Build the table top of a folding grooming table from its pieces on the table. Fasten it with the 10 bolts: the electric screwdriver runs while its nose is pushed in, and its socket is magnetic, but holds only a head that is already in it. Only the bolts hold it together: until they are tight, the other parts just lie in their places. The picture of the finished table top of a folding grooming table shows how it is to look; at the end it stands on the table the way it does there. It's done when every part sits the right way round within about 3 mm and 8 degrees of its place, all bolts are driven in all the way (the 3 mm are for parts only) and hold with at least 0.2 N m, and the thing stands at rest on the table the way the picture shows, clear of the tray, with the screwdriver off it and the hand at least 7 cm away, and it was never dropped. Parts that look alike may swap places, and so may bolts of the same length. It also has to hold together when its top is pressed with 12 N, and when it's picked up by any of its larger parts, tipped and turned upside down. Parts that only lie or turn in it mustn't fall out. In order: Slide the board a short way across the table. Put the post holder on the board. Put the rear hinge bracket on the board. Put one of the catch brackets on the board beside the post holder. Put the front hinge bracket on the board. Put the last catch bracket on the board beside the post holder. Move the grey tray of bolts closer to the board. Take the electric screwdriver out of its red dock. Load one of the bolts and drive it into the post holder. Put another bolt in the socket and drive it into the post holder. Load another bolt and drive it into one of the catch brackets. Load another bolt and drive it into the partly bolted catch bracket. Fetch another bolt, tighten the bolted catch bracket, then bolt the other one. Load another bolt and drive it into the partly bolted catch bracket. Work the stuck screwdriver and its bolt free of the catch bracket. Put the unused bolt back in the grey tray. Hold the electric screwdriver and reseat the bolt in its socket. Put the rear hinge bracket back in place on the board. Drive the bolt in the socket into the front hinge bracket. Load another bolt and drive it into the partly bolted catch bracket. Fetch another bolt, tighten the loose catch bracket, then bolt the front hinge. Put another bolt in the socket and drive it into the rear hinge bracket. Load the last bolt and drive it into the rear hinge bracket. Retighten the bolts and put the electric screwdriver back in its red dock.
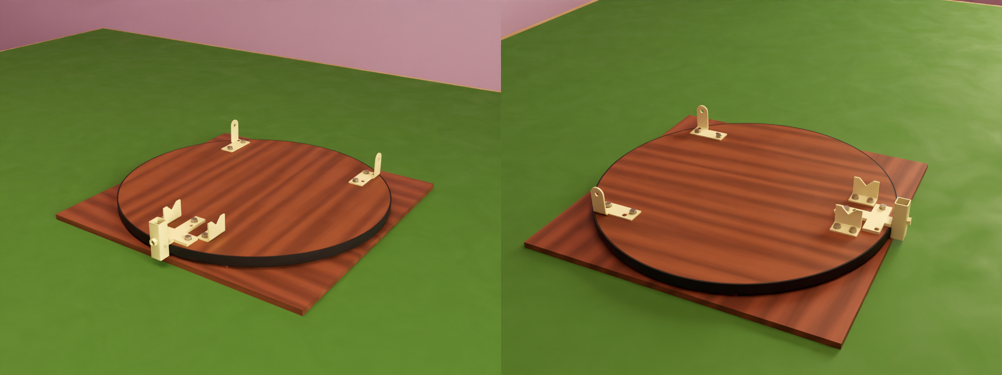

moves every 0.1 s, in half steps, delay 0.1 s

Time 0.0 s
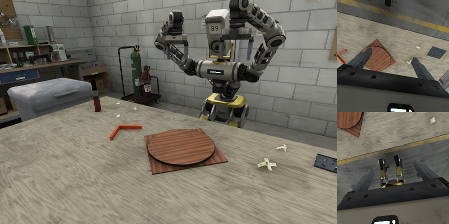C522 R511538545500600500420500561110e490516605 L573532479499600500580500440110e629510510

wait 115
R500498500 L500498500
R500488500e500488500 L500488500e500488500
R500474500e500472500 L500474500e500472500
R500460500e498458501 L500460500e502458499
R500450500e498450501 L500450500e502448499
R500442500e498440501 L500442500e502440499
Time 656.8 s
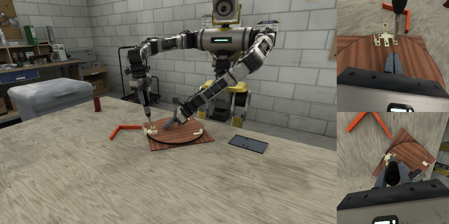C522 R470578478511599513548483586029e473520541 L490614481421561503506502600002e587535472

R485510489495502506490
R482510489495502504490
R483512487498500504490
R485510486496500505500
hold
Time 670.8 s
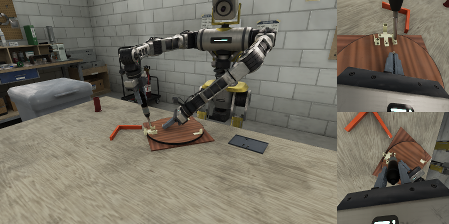C522 R467576475517597518546476585030e480519533 L490614482421562504506501600002e587534472

hold
hold
hold
hold
hold
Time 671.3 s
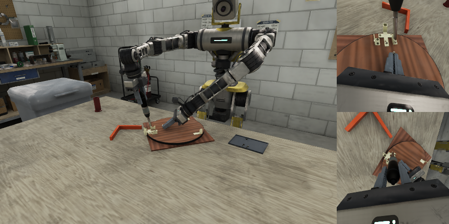C522 R467576475517597518546476585030e480519533 L490614482421562504506501600002e587534472

hold
hold
hold
hold
hold
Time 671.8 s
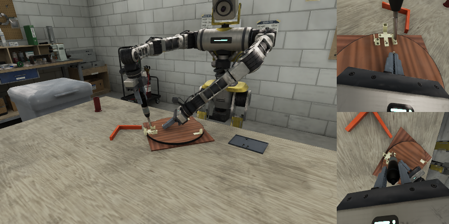C522 R467576475516597518546477585030e479519533 L490614482421562504506501600002e587534472

hold
hold
hold
hold
hold
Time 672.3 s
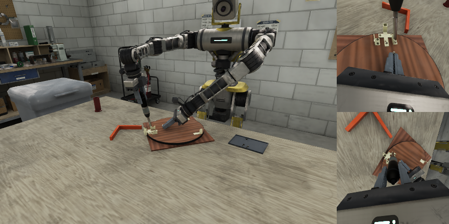C522 R467576475517597518546476585029e480519533 L490614482421562504506501600002e587534472

hold
hold
hold
hold
hold
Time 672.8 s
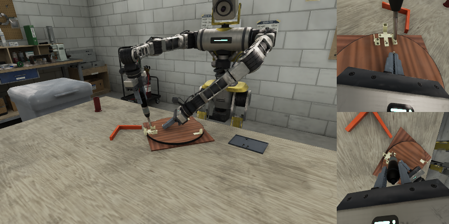C522 R467575475517597518546476585030e480519533 L490614482421562504506501600002e587534472

hold
hold
hold
hold
hold
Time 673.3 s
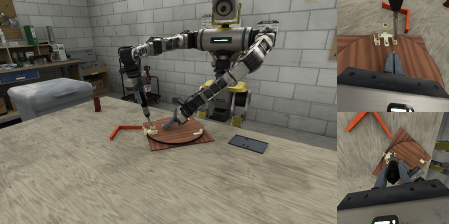C522 R467575475517597518546476585030e480519533 L490614482421562504506501600002e587534472

R493506498501504502500
R493506498504512502500
R495508496504522505500
R495508496505530506500
R493508498506538505500
